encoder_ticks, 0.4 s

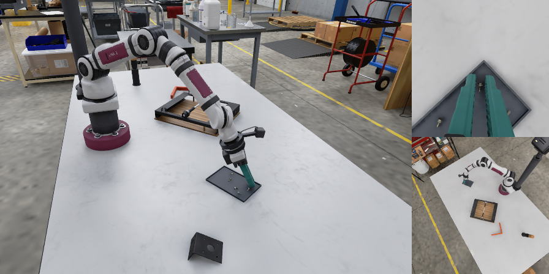R joints 52 61 73 21 33 115, 407 -425 19, 40 -13 -91, -32 -95 0, 12. Camera 53 -998 575, 29 81 -52, 94 -33 1
2637,2738,2877,2287,2419,3354,12

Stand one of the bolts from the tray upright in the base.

2637,2738,2877,2287,2420,3354,8
